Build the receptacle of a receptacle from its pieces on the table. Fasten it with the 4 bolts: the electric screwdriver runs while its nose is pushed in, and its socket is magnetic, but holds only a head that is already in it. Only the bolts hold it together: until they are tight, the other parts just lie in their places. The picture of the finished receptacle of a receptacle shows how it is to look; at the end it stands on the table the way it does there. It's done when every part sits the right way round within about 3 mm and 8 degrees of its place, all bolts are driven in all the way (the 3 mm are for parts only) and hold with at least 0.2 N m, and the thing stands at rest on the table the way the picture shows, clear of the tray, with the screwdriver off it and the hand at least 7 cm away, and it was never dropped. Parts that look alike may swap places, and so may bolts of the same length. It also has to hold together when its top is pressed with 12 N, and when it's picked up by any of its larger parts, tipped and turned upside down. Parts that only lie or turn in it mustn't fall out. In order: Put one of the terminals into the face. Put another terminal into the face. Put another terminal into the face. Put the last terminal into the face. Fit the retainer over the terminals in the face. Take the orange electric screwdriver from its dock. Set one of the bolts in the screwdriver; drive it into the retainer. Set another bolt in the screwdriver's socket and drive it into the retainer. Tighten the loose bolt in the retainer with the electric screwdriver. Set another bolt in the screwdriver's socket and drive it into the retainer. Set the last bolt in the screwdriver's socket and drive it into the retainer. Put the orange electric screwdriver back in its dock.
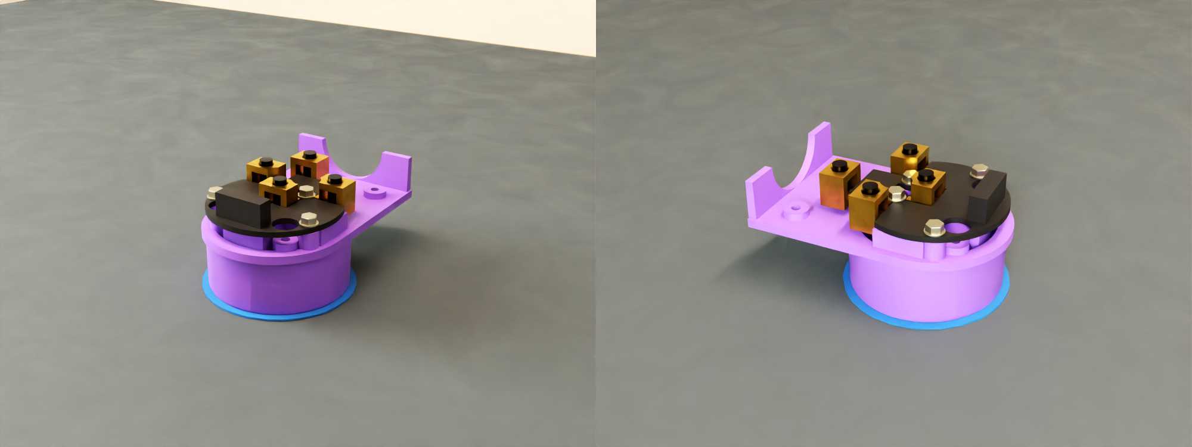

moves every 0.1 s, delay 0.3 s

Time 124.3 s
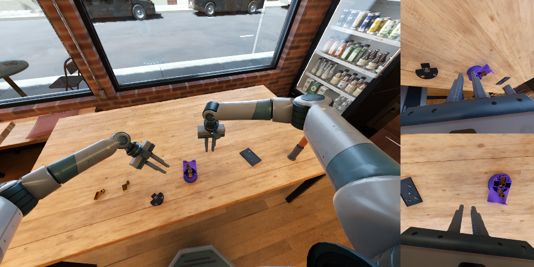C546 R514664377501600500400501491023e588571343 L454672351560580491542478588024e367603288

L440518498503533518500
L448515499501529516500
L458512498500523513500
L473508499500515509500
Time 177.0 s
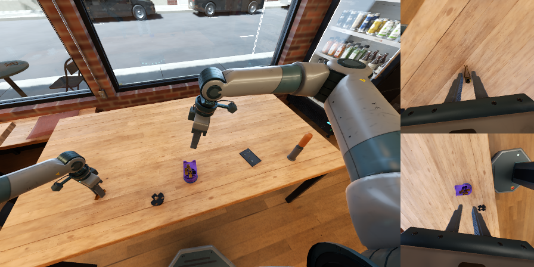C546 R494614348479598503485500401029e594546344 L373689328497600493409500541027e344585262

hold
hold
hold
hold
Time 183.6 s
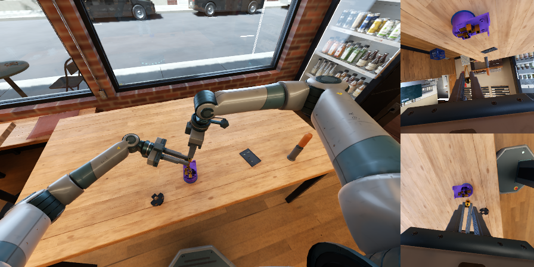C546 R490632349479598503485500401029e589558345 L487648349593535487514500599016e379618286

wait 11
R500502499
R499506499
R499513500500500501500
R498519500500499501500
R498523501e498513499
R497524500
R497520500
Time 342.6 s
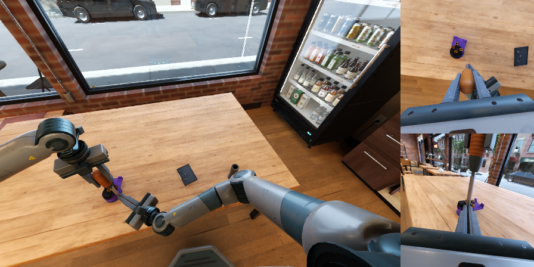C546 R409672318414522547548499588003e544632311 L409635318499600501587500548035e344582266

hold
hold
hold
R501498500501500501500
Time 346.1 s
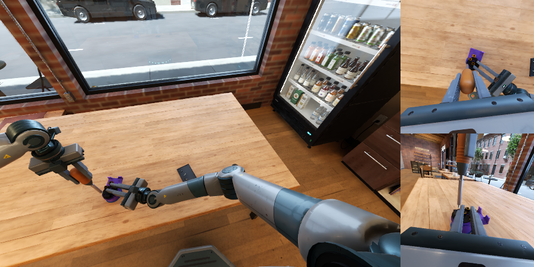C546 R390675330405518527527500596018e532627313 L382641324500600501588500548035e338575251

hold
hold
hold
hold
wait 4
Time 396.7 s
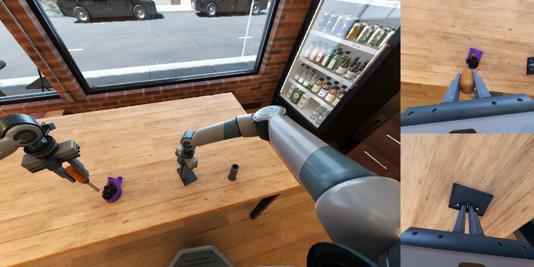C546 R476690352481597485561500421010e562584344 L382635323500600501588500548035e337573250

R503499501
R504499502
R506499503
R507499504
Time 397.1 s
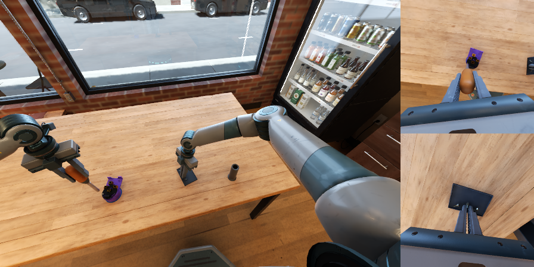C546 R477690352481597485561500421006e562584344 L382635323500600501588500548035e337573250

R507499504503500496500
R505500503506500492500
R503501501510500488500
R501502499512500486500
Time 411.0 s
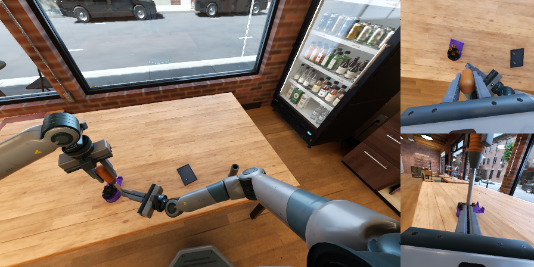C546 R410672323405512528528500596003e552631313 L411634322500600502588499548035e346582270

L502500499
L502502499
hold
hold
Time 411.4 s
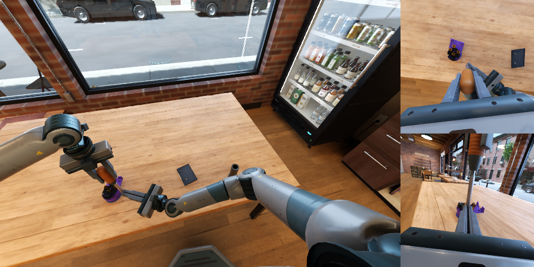C546 R410672323405512528528500596003e552631313 L411635322499600501588500548035e346582270

R501496499500500501500
L502502498
hold
hold
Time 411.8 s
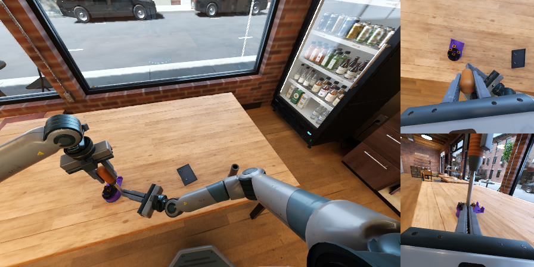C546 R410672323405512528529500596003e552631313 L411635322499600501588500548035e346583270

R500496499
hold
hold
hold
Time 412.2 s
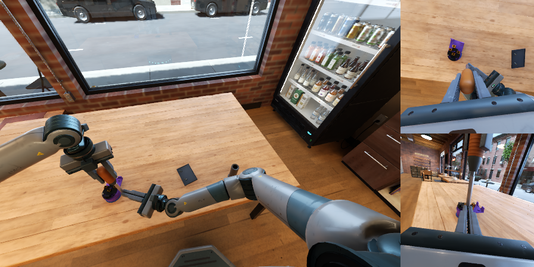C546 R410672323405512528529500596003e552631313 L411635322499600502588500548035e346583270

hold
hold
R501497499500500501515
R501497499500500501514
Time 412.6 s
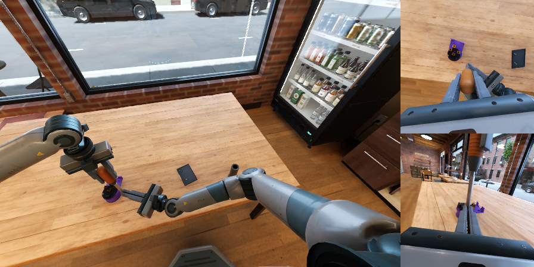C546 R410672323405512528529500596003e552631313 L411635322499600502587500548035e346583270

hold
hold
hold
hold
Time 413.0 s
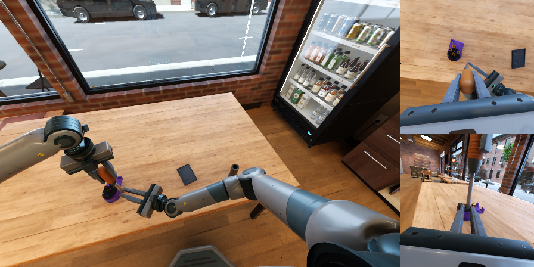C546 R410671323405512529529500596018e552631313 L411636321499600502588500548035e346583269

L501496500
R501499499 L501495500
L501493499
L501490499
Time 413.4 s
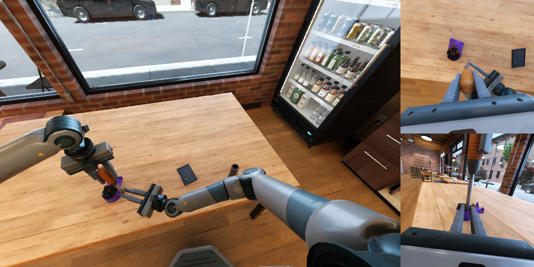C546 R410672323405512528529500596018e552631313 L411636321500600501588500548035e346583269

L501487498
L497487500
R500499500 L490489501
R497499503500502500500 L480496503
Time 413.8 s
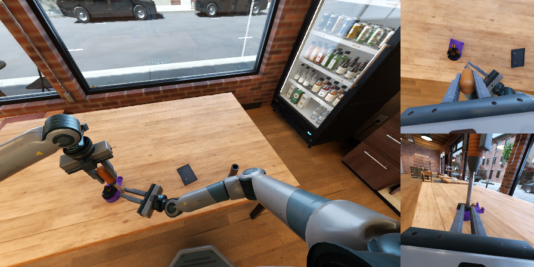C546 R410672323405512528529500596018e552631313 L411634321500600501588499548035e346582269

R491498507500504499500 L471502504
R486498512500506498500 L467509505
R481499516500508498500 L468512505
R479499518499509497500 L476514504
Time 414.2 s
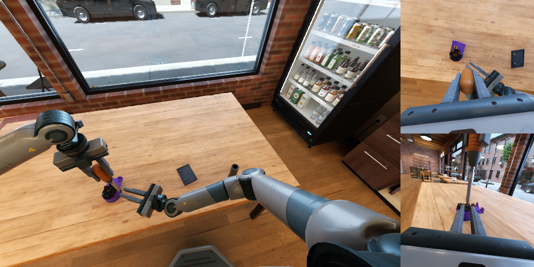C546 R409672323405512529529500596018e552631313 L407632322500600501588500548035e344580268

R478499519499509497500e467495497 L486516502500500501500
R477498519499509497500 L495514500
R476498519499509497500 L499511499
R478500517499509498500
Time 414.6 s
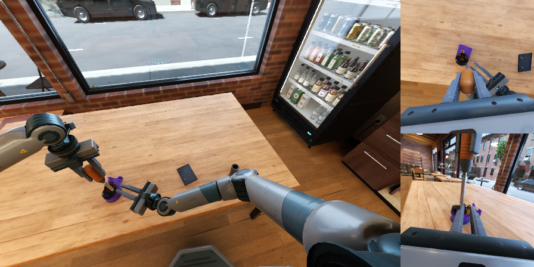C546 R403672329408514537537500593018e545631312 L397637324500600501588499548035e341578261

R482502513499508498500
R489505508
R495506504
R500505502
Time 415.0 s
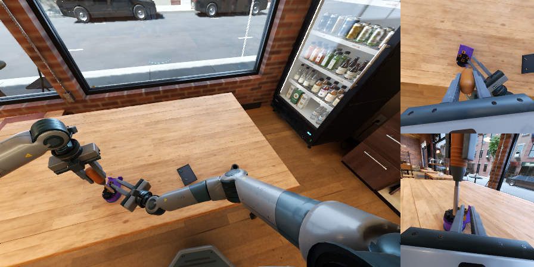C546 R395672335413517546546500589018e535630310 L396641324499600501588500548035e341580260

hold
L501498499
hold
hold
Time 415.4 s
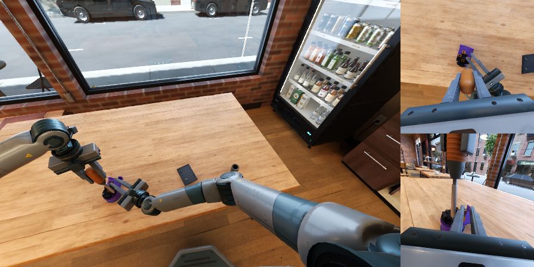C546 R393674337414518548549500587018e530630308 L396641324499600501588500548035e342580260

hold
hold
hold
hold
hold
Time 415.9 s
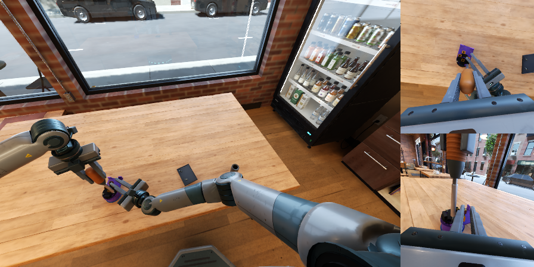C546 R393674337414518548549500587018e530630308 L396641324499600501588500548035e341580260

hold
hold
hold
hold
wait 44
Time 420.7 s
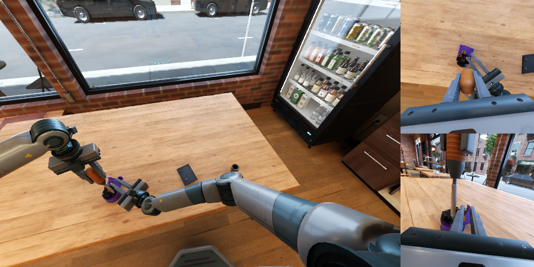C546 R393674337414518548549500587018e530630308 L396641324499600501588500548035e341580260

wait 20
L502499499
L503500499499500499500
L503501499
L502501499
L501501499
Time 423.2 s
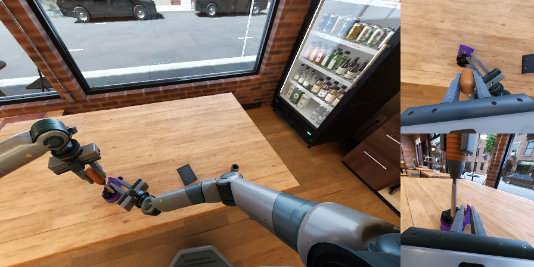C546 R393674337414518548549500587018e530630308 L396641324499600501588500548035e341580260

hold
L501500499
hold
L502500499
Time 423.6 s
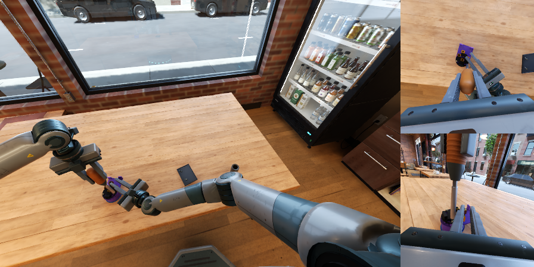C546 R393674337414518548549500587018e530630308 L396642324500600500588500548035e342580260

hold
L503500498
L501498499
L502498499
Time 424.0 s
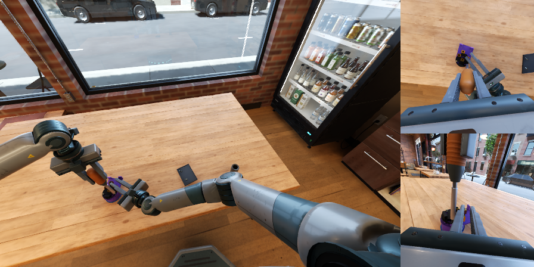C546 R393674337414518548549500587018e530630308 L396643324500600500588500548035e342580260

hold
hold
hold
hold
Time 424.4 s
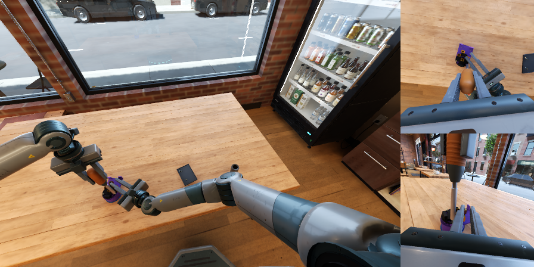C546 R393674337414518548549500587018e530630308 L397643324500600500588500548035e342580260

hold
hold
hold
hold
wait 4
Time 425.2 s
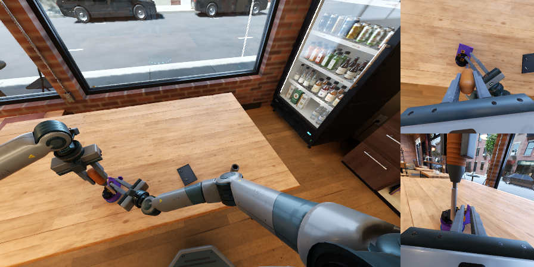C546 R393674337414518548549500587018e530630308 L397643324500600500588500548035e342581260

hold
hold
hold
hold
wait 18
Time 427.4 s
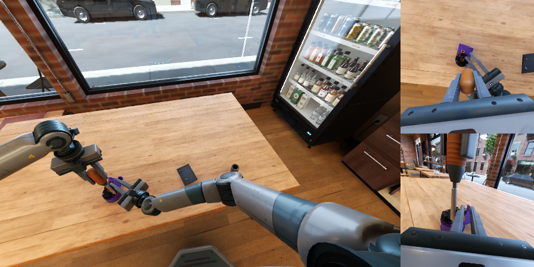C546 R393674337414518548549500587018e530630308 L397643324500600500588500548035e342581260

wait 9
L502497498
L502496498
L502496496
L501496495
L501497495
hold
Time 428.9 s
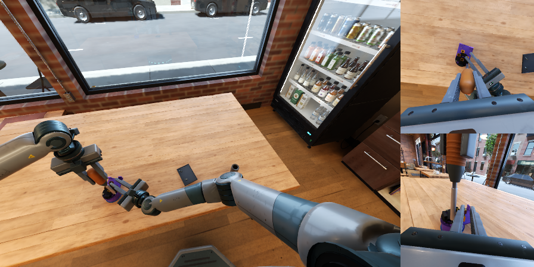C546 R393674337414518548549500587018e530630308 L397643324500600500588500548035e342581260

L501498498
hold
hold
hold
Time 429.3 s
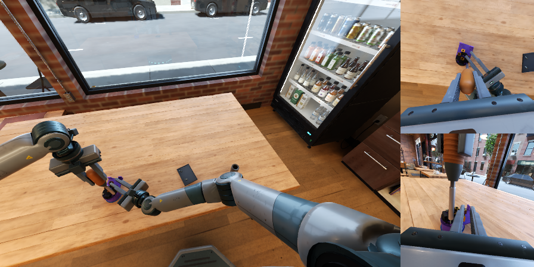C546 R393674337414518548549500587018e530630308 L397642323500600500588500548035e341580259

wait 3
L501499499
hold
hold
L502499499
L504499499
L504499500
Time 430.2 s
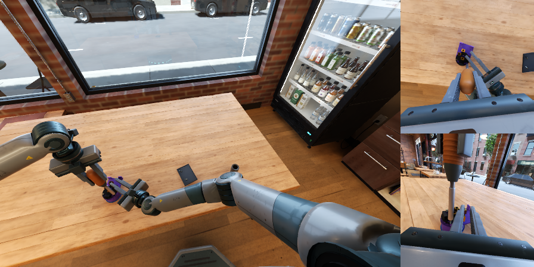C546 R393674337414518548549500587018e530630308 L397643323500600500588500548035e341580259

L504499500
L502500500
hold
L501500499
hold
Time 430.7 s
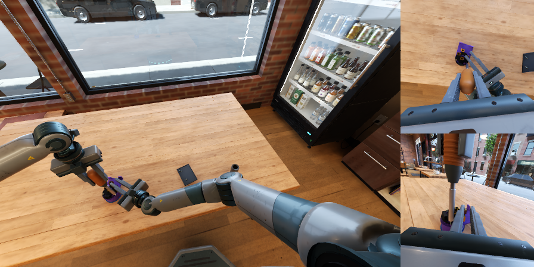C546 R393674337414518548549500587018e530630308 L397643323500600500588500548035e342581260

L501500499
hold
L501500499
hold
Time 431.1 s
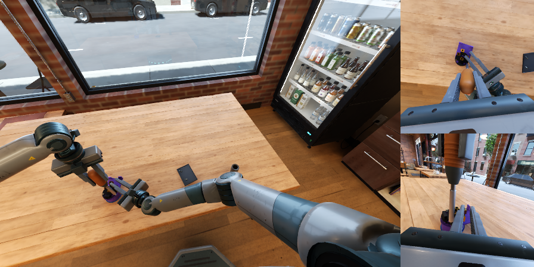C546 R393674337414518548549500587018e530630308 L398644323500600500588500548035e342581260

L501499499
L501499499
L501500499
hold
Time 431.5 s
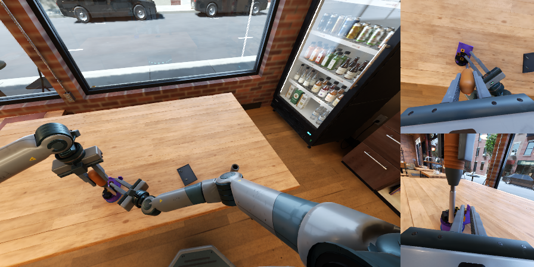C546 R393674337414518548549500587018e530630308 L397644323500600500588500548035e342581259

L502500500
hold
hold
hold
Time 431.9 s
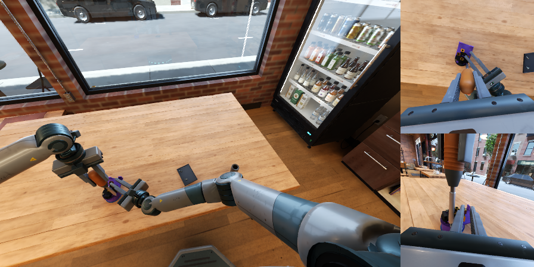C546 R393674337414518548549500587018e530630308 L397645323500600500588500548035e342581259

L501498499
hold
hold
hold
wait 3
